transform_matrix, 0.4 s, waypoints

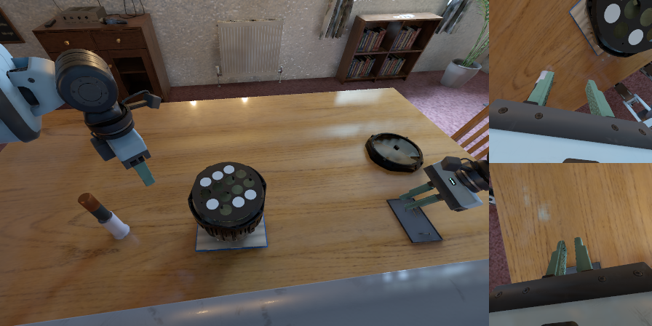R 381 -480 140, 13 50 -85, 99 -2 13, 16. L 460 180 270, 0 -1 -100, -82 -57 1, 55. Base. Camera 147 -9 628, 65 -8 -75, -12 -99 0
right matrix: -0.051 0.991 0.126 0.381 0.864 -0.020 0.503 -0.480 0.501 0.134 -0.855 0.140; gripper: 0.016
left matrix: 0.571 -0.821 0.000 0.460 -0.821 -0.571 -0.011 0.180 0.009 0.006 -1.000 0.270; gripper: 0.055
base: 0.000 0.000 0.000

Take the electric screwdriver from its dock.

right matrix: 0.081 0.996 0.041 0.347 0.986 -0.086 0.145 -0.554 0.148 0.029 -0.989 0.089
left matrix: 0.909 -0.416 0.002 0.456 -0.416 -0.909 -0.006 0.266 0.005 0.005 -1.000 0.249
